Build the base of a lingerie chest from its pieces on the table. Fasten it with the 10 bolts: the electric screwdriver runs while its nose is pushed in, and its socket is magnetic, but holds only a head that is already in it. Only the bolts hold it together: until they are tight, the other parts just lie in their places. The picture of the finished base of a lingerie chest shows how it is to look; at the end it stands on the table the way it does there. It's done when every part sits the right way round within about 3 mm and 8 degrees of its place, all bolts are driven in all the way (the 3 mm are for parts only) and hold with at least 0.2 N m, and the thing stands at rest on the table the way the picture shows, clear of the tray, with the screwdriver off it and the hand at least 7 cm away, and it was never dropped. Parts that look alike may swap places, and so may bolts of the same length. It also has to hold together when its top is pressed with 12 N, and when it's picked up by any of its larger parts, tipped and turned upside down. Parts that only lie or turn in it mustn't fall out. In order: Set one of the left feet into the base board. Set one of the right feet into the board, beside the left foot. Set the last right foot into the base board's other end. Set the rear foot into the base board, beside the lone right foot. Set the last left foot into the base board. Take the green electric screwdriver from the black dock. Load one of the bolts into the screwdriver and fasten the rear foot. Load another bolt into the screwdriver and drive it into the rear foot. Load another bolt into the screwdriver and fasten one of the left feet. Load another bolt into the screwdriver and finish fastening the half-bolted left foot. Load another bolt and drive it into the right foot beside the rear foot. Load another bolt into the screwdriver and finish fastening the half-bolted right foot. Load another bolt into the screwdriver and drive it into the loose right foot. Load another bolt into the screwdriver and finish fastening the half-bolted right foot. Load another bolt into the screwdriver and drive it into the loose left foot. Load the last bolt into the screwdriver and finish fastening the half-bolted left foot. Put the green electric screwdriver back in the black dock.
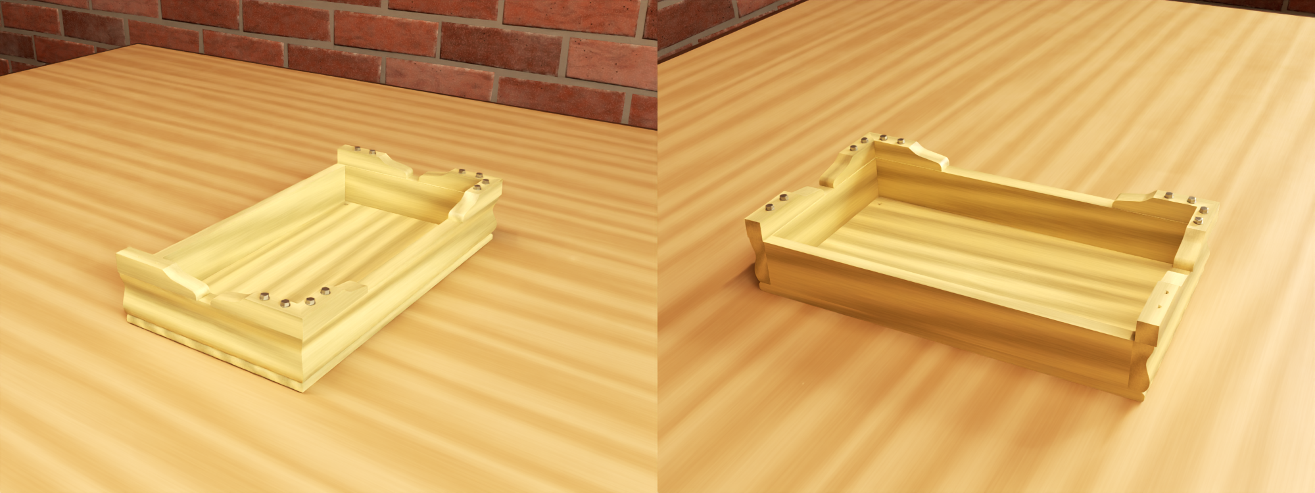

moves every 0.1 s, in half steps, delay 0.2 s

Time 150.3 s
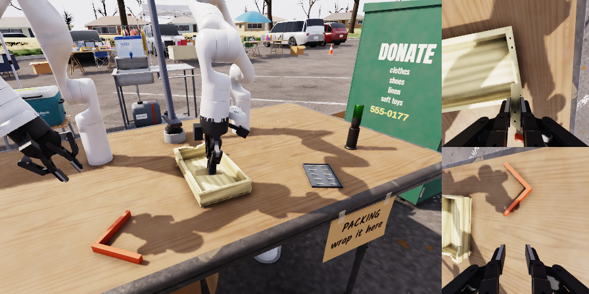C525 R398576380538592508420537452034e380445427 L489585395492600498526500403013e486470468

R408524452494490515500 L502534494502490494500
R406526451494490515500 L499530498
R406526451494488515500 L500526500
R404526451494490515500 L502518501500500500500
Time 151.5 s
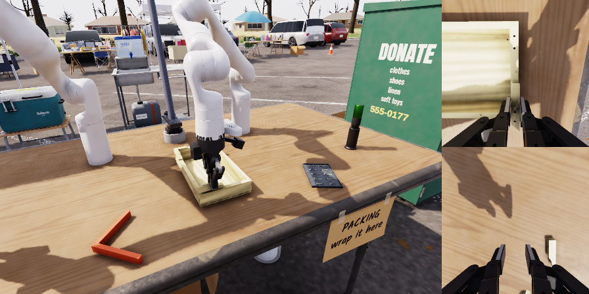C525 R338593349508600502428507431034e367463399 L490595394499600500539500408013e476480463

R438532469497492510500
R459534477498494508500
R477532487498498506500
R492528493
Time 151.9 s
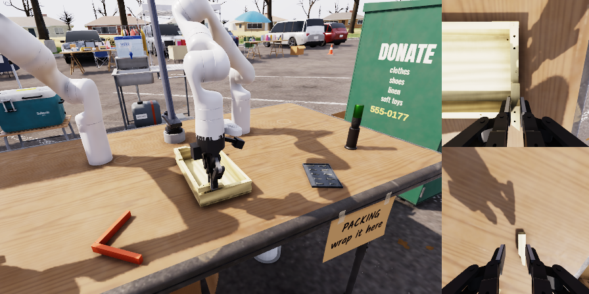C525 R324598341501600500432501427034e361471391 L490595394499600500539500408013e476480463

R497520497
R500512500
hold
hold
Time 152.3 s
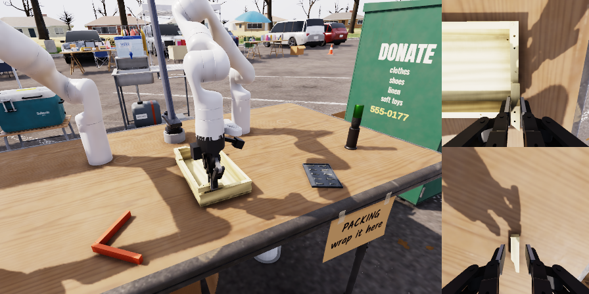C525 R321604340499600500433499426034e360475388 L490595394499600500539500408013e476480463

hold
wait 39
R500506500 L500504500
R500512500498498499500 L500506500501500498500
R501520502 L500508500
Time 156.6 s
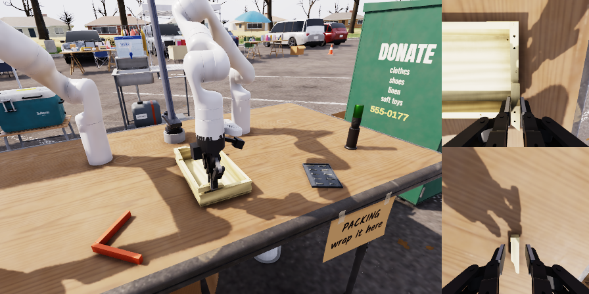C525 R321604340499600499433499426034e360475388 L490595394499600500539500408013e476480463

R499522502 L498506499
R499518502 L500506500
R497512503501500498467 L499508502
R498506499
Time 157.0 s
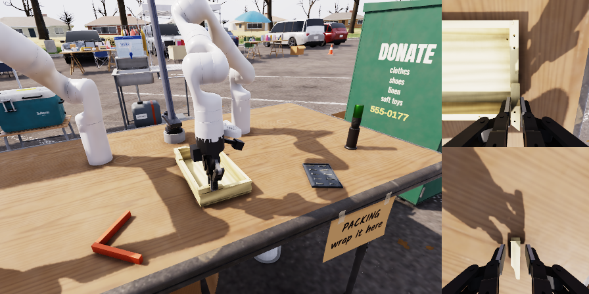C525 R321608340499600499434498425034e359476387 L490596393500600500539500408013e476481463

L499506502
L499506502
L499508502
hold
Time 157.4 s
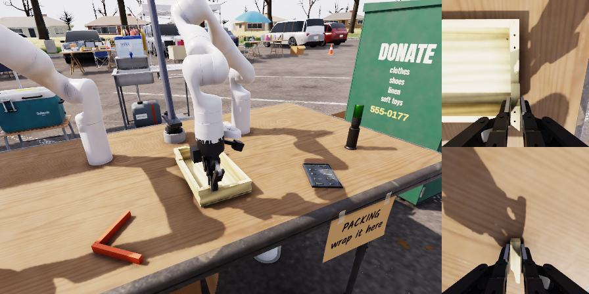C525 R321609340500600499433499425016e358477386 L490597394501600500539500408013e475481463

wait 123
L499508502500500500516
hold
hold
L501498498
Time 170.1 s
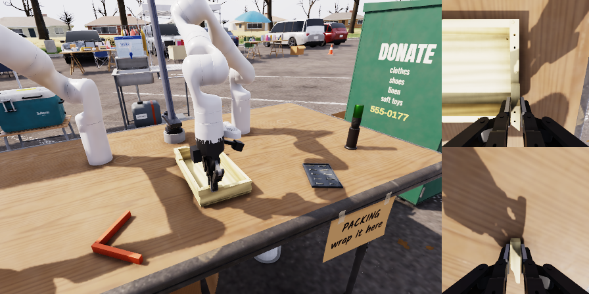C525 R321609340500600499433499425016e358477386 L490597394501600500539500408014e475481463

hold
R500496500 L502494501
R500490500 L502488501
R502480501 L502478501
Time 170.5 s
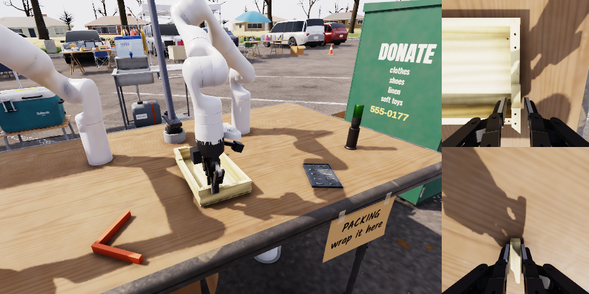C525 R321609340500600499433499425016e358477386 L490598394501600500539500408030e475482463

R506470502 L500470500499502502500
R519464508502502499500 L500458506496510505500
R535462515503504497500 L504452516493518508500
R558466523506506493500e536474521 L505448524488526511500e548430543
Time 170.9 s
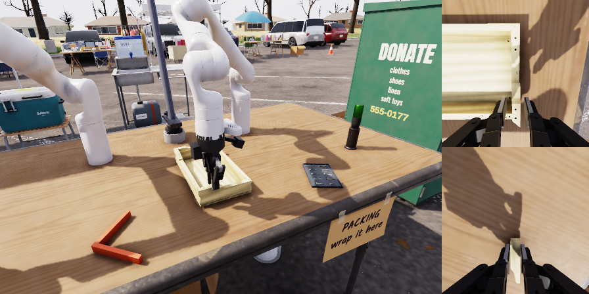C525 R321606340500600499434499425016e359475388 L490594394500600500538500408030e476479464

R576474533507506492500 L506446531485536514504e579414550
R589478537507508490500 L506444537480542517500e601410559
R593478540509510490500 L507444540478544517500e610416564
R591480539510510488500 L505448541477544516500e609430563
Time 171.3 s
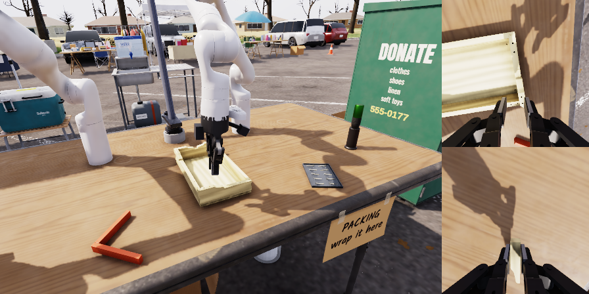C525 R330599344503600501431503428016e365469392 L491585398493600494524496403030e486465472

R587482536509508490500 L505450539477542514500e602444563
R582482534509508490500 L508450536476538512500e593456561
R580482532509508490500 L507452533476534512500e582464560
R576482531509508492500 L505456533478532510503e575472557
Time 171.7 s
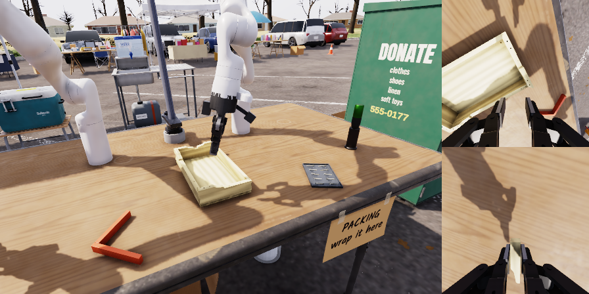C525 R351594354511599508427513433016e373464398 L492572407477595482490479403034e509450486

R573484530509506492500 L506460531479530508500
R567486528506506493500 L505462526477528508500e556482550
R561486526506506493500 L505466526477526508495
R564488525506506493500 L505468526479526506500e547490545
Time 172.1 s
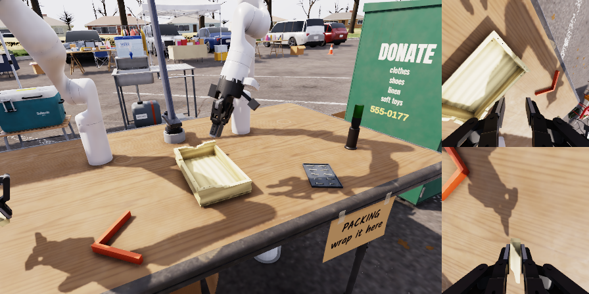C525 R368591360517598513424522438016e379460403 L492563414465590473469462413037e524444499

R560486522506506493500 L505466524479524506500
R558488523506506493500 L505466524479522506500e537492544
R557490525506504493500 L504468522477522506500
R563488527507506492500 L502472521478522504500e533496537
